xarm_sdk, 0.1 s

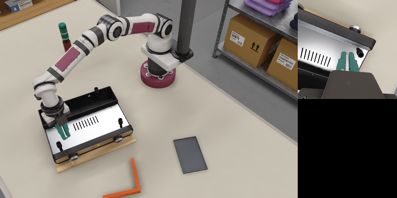R 540 89 118, 0 7 -100, 100 2 0, 6. Camera 692 695 970, -44 -48 -76, -75 66 1
arm.set_servo_cartesian([539.6, 88.6, 118.5, -179.8, -4.0, 91.1])
arm.set_gripper_position(63)

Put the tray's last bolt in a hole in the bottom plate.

arm.set_servo_cartesian([562.8, 64.3, 105.4, -180.3, -8.3, 88.1])
arm.set_gripper_position(0)
